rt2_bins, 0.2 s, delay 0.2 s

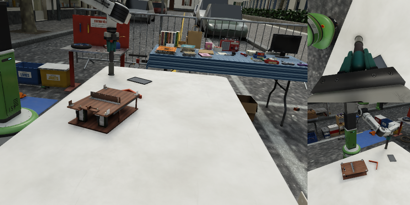R 540 356 940, 0 0 -100, 74 67 0, 32. Base. Camera 1058 -1394 1266, -10 93 -36, 99 13 7

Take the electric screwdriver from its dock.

0 127 127 144 128 128 128 255 128 128 128
